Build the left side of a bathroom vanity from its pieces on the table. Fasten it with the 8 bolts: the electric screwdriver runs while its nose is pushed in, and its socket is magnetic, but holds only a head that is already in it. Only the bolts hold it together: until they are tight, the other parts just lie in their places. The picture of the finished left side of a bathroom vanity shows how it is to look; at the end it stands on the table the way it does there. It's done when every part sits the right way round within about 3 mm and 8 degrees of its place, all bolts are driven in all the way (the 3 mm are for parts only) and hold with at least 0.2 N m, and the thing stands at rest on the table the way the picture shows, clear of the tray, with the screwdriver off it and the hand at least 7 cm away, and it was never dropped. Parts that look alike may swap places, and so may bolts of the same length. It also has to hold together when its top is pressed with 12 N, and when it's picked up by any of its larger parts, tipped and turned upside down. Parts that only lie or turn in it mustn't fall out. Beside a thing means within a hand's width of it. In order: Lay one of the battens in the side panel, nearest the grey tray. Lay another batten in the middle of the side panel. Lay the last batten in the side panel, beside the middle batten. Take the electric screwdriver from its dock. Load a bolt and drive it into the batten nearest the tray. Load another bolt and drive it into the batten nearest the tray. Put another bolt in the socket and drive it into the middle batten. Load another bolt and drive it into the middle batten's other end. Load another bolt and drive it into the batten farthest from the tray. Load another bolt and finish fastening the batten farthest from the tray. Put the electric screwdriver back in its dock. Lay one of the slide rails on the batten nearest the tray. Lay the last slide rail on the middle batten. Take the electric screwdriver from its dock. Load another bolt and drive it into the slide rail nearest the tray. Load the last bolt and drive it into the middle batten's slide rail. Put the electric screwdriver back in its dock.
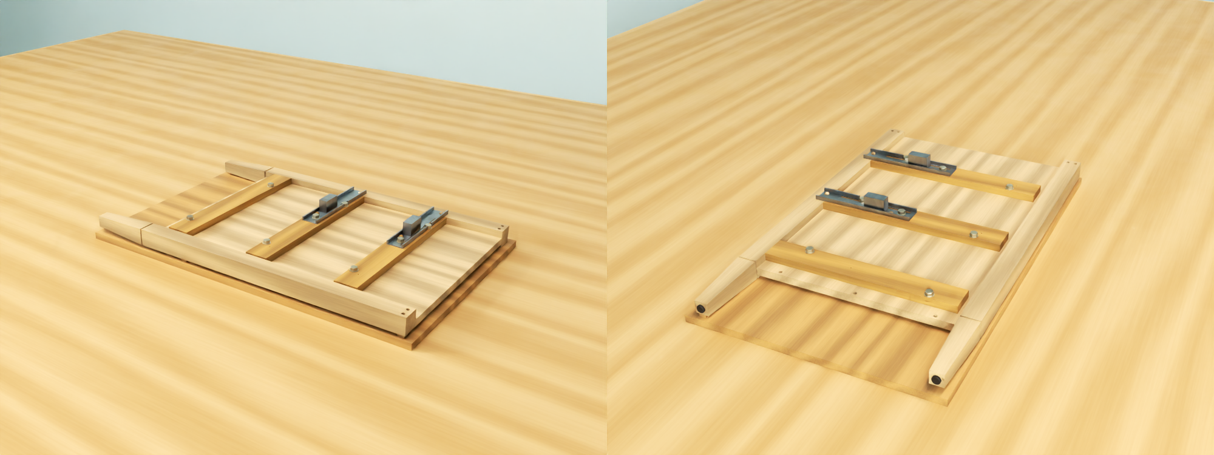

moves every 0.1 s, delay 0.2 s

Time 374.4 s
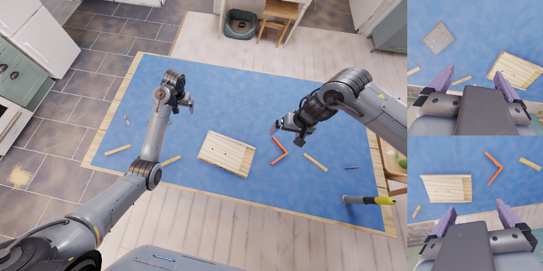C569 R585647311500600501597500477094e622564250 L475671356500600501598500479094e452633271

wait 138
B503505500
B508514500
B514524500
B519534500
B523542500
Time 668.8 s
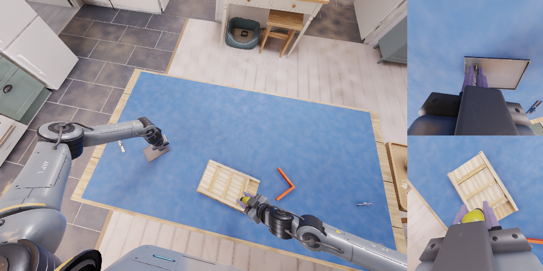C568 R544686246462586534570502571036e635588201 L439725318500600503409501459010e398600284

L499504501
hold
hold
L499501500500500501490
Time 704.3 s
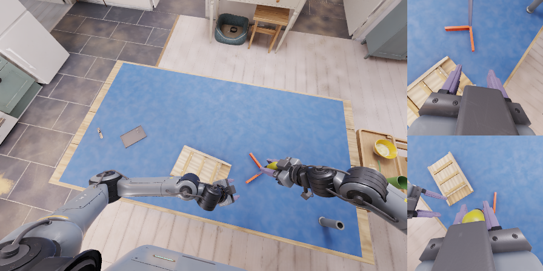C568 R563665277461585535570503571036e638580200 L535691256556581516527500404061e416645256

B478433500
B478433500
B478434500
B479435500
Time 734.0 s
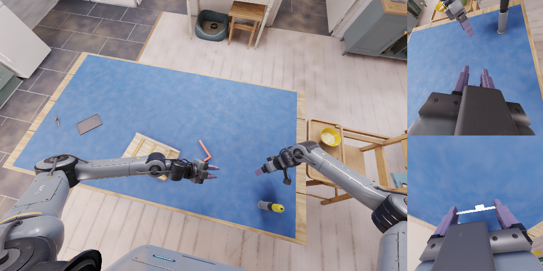C569 R580718284475596488589528537085e619603240 L514687279578563504470543415030e388622267

R450484502502480522500 L477499519516515491500
R450484503503481522500 L484499513511510494500
R450484503504482523500 L492499508507506496500
R448483502506483524500 L497500503503502498503
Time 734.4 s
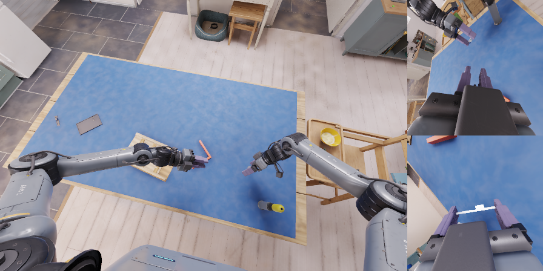C569 R557710284451584476559552562085e613604247 L502687288586551497457570443023e380614267

R448482501507484525500 L499501500500500500500
R449482501508485525500
R451482502508487524500
R453482501508489524500e476506513 L500500500500500500495
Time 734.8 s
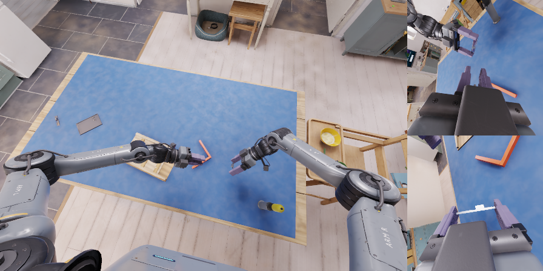C569 R534703285431564466518561577085e603608254 L500687290588548496457575449023e379613267

R462485501508492520500
R475489501506495514500
R487494501503497508500 L501499500500500500505
R495498500501499503500
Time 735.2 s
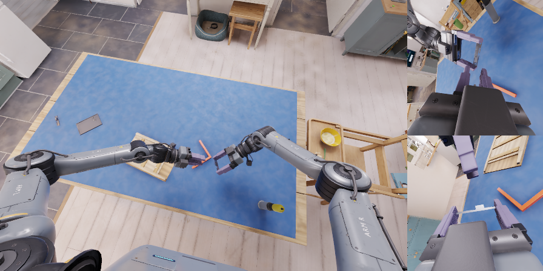C569 R513695286419542459484551585085e592610260 L500687290588548496457575449026e379613267

hold
hold
hold
hold
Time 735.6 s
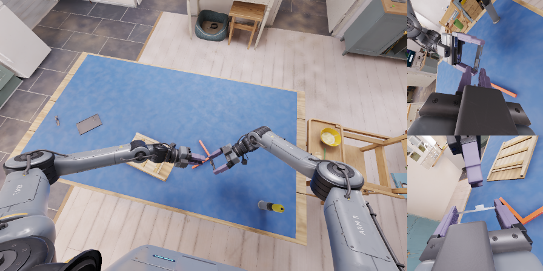C569 R510693286417537458478547585085e590611260 L500686290588548496457575449021e379613267

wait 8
L502502499
L504503499
R500500500 L508506499
L512509499500500499500
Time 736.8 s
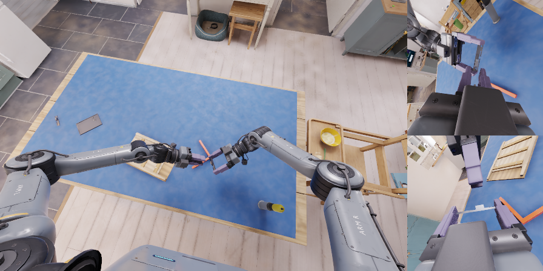C569 R510693286417538458479547585085e590611260 L501687290588548496457574449021e380614267

L514510499
L514510499e513508505
L512508499500500500500
L511506499
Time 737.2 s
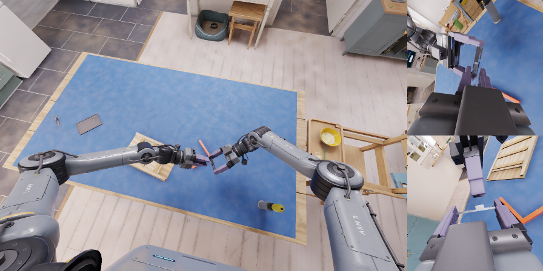C569 R510693286417538458479548585085e590611260 L506691290588547496457575449021e384617268

L508505499
L506503499
L503502500
hold
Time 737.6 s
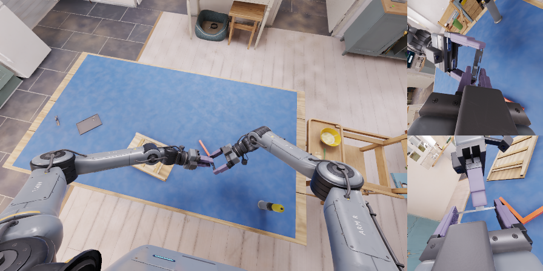C569 R510693286417538458479548585085e590611260 L510693289588547495457575449021e388620269

hold
L500500500500500500480
hold
hold
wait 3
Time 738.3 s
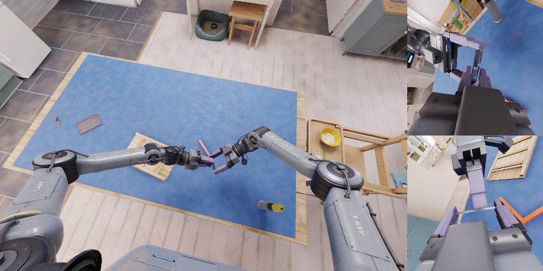C569 R510693286417538458479548585085e590611260 L511694289588547495457575449020e389621269

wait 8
R500500500500500500514
hold
hold
hold
hold
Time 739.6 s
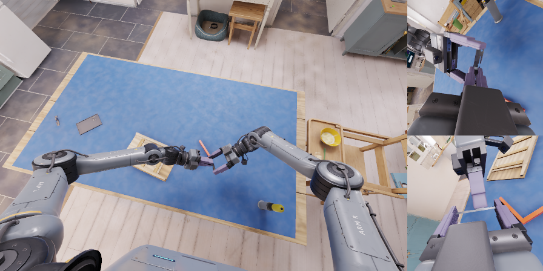C569 R510694286417538458479547585085e590611260 L511694289588547496458575449007e389621269

hold
R502499501
R506497503
R512494506
R520491509
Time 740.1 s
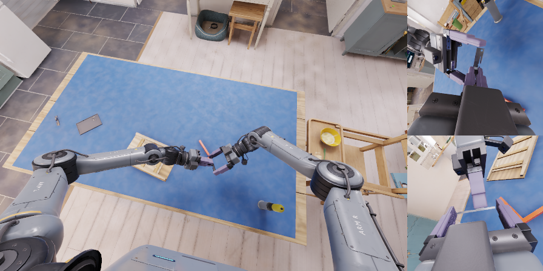C569 R510693286417538458479547585094e590611260 L511694289588547495457575449007e389621269

R525488512 L497500500
R527488513 L490502501502501502500
R524489512 L480504504504502505500
R517492509 L467508507507504509500
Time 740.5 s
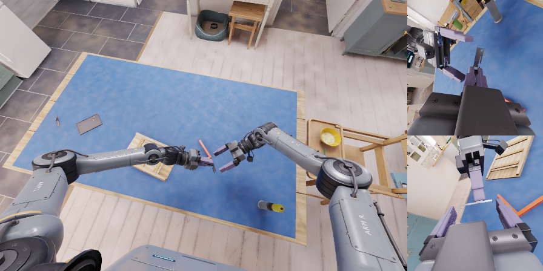C569 R518690290417538458479547585094e593607262 L510694289588547495457575449007e389621269

R510495506 L457511508509506511500
L452512509509507512500
L451512509509507513500
L452511508509507513500
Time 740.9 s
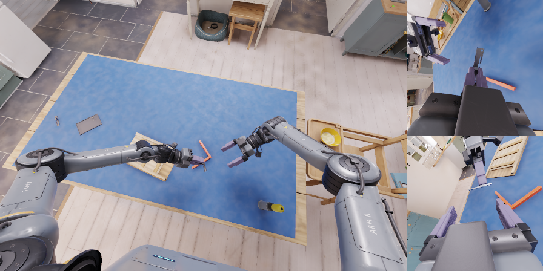C569 R526686294417538458479547585094e593603263 L497697292581558496446574460007e382614269

L452511507508508513500
L451511510508509513500e488480501
L450511511508509513500
L450511509507509513500
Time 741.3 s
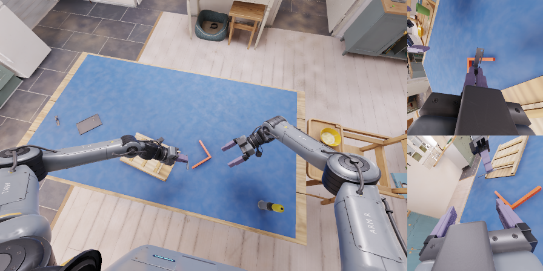C569 R526686294417538458479548585094e593603264 L475702295568573496428565476007e375606268

L451512507507509513500
L451511508506510513500
L450509509506510513500
L451509510506510513500
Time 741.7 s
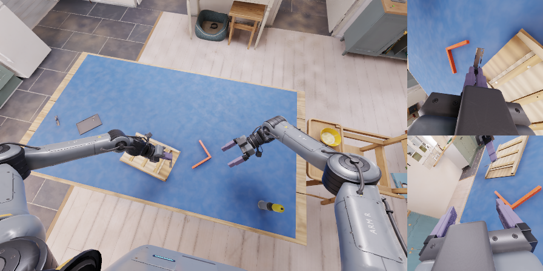C569 R526686294417538458479548585094e593603264 L453707299552586497414551494007e371599267

L452510509505510513500
L453509511504510513500
L451509511504511514500e500493503
L451509508503511514500
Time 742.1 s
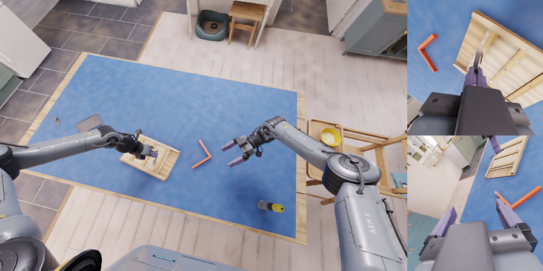C569 R526686294417538458479548585094e593603264 L431712303533594498406533512007e368595266

L451509507503510513500
L453510507502510512500
L459511506501509511500
L472515506501507508500
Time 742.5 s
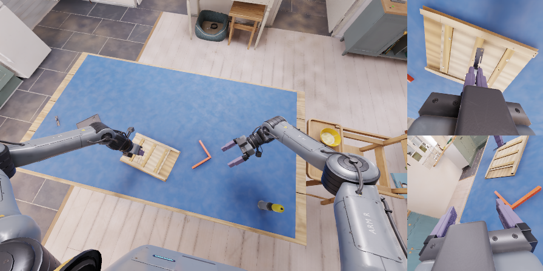C569 R526686294417538458479547585094e593603264 L409716307513599500405513529007e368593267

L484517503501504505500
L493514501
L498509500
hold
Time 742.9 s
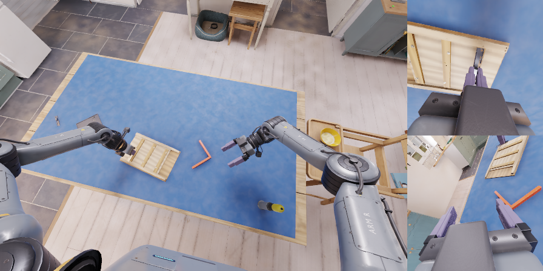C569 R526686294417538458479548585094e593603264 L396723309501600500408501539007e370596268

hold
hold
hold
hold
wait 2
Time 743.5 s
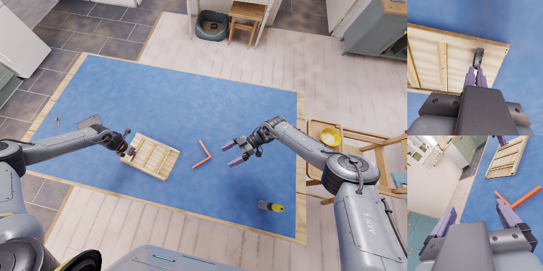C569 R526686294417538458479548585094e593603264 L395725309500600500408500539007e371597269

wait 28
L500502499500501501500
L500504499
L501505499
L500504500
L500504500
L500504500
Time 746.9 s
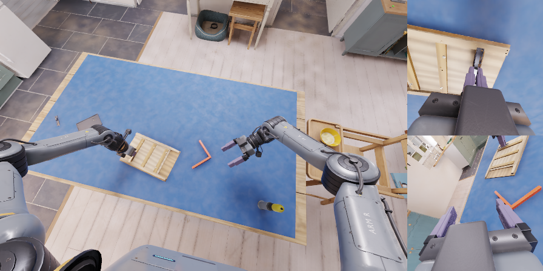C569 R526686294417538458479548585094e593603264 L396727308500600500408499540007e371598269

L500504500
L500503500
L500503500
L500504500
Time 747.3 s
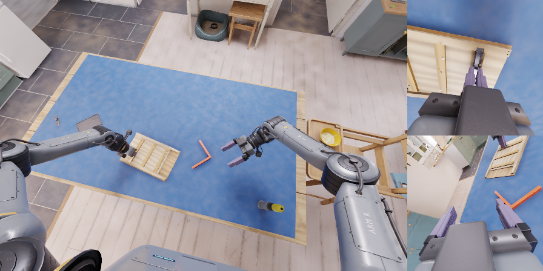C569 R526686294417538458479548585094e593603264 L396728308499600500408500539007e372599270

L499504500
L498504500
L497504500
L497505501
L498505502
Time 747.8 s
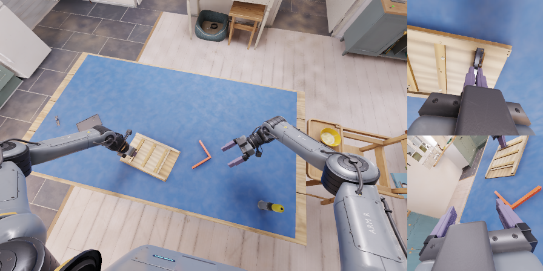C569 R526686294417538458479547585094e593603264 L396728308500600500408500539007e372599270

hold
L501504501
L500504500
hold
L500505500
hold
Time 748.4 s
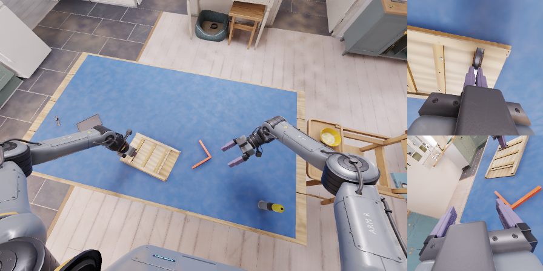C569 R526686294417538458479547585094e593603264 L395729308500600500408500540007e373599270

hold
hold
hold
hold
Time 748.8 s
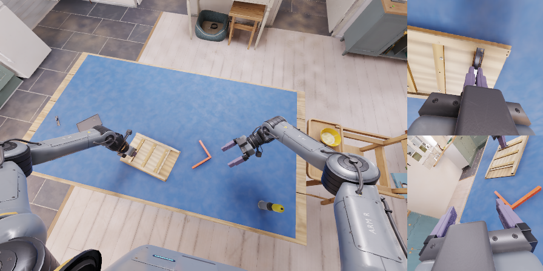C569 R526686294417538458479547585094e593603264 L395729308500600500408500540007e373599270

L500505500500500500515
L500505500500500500512
hold
hold
hold
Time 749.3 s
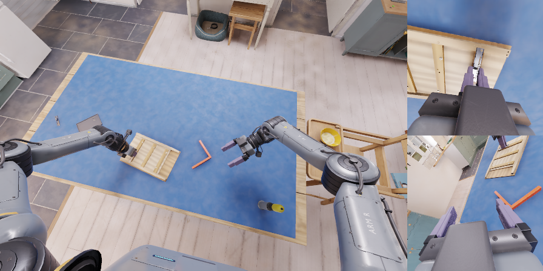C569 R526686294417538458479548585094e593603264 L395729308500600499408500540019e373599270

L499499501
L500494500
L500485500
L501479499
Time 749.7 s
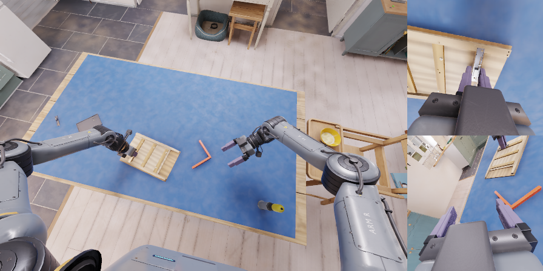C569 R526686294417538458479548585094e593603264 L395729308500600499408500540019e373600270

L501477500
L500479500
L500485501
L500491500
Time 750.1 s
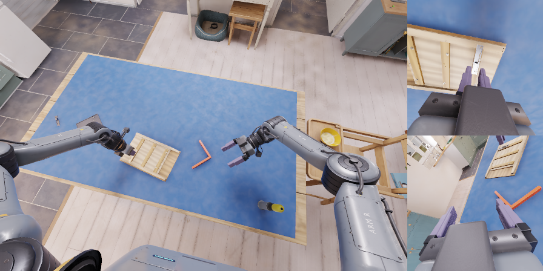C569 R526686294417538458479548585094e593603264 L395720308500600500408500540019e369595268

hold
L500499500
hold
hold
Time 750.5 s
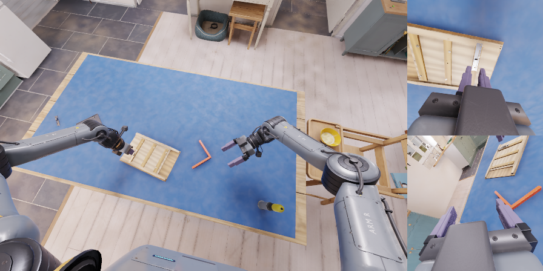C569 R526686294417538458479548585094e593603264 L395716308500600500408500540019e367592266

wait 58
B500503500
B501510500
B502519500
B503527500
B503535500
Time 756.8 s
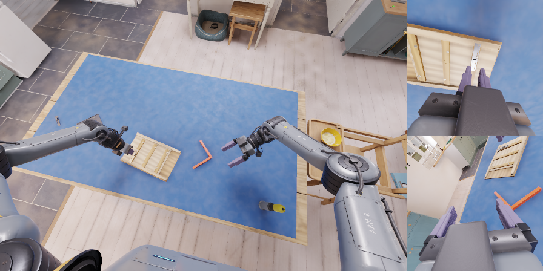C569 R525685293417538458479548585094e592601263 L394715308500600500408500540019e366590266

B504542500
B505549500
L499499501 B506554500
B506559500
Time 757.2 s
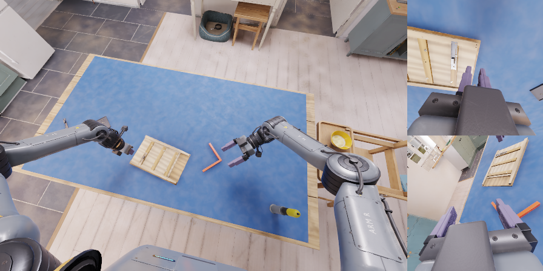C569 R525684295417538459480548586094e593601263 L394715310500600500409500541019e367590268

B506563500
B506565500
B507567500
B507568500
